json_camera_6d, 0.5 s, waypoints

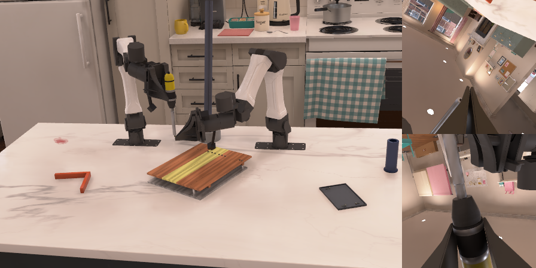R -103 -122 1788, 70 36 -61, 71 -30 64, 32. L -78 14 1838, -98 17 -7, 17 68 -71, 1. Camera 1634, -6 -92 -38
{"right": {"position": [-0.103, -0.122, 1.788], "rotation": [-0.050, 0.883, 0.466, 0.709, -0.297, 0.639], "gripper": 0.032}, "left": {"position": [-0.078, 0.014, 1.838], "rotation": [0.079, 0.711, 0.699, 0.168, 0.681, -0.712], "gripper": 0.001}}

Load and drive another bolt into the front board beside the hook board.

{"right": {"position": [-0.103, -0.123, 1.788], "rotation": [-0.050, 0.883, 0.467, 0.709, -0.298, 0.639], "gripper": 0.027}, "left": {"position": [-0.077, 0.011, 1.840], "rotation": [0.083, 0.691, 0.718, 0.172, 0.700, -0.693], "gripper": 0.000}}
